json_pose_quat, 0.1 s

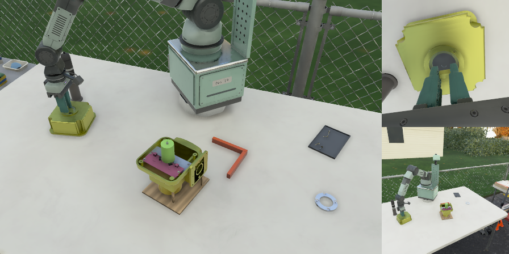R 521 -92 78, 0 0 -100, 54 84 0, 18. Camera 514 995 810, -32 -69 -65, -91 42 0
{"arm": {"position": [0.521, -0.092, 0.078], "rotation": [0.002, 0.280, 0.960, -0.001], "gripper": 0.018}}

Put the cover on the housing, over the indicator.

{"arm": {"position": [0.520, -0.093, 0.094], "gripper": 0.000}}
